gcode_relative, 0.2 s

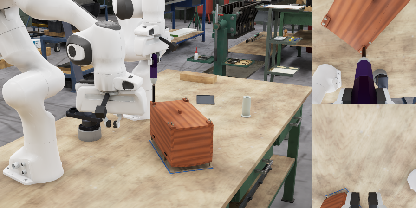R 440 -460 299, 0 0 -100, -96 -29 0, 11. L 279 77 356, 0 0 -100, -12 -99 0, 28. Camera 1131 -1455 757, -46 83 -32, 88 48 -1

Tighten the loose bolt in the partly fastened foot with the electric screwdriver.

T2 G91 G1 X-0.9 Y0.5 Z-0.3 A0.0 B0.0 C0.0 S17.6
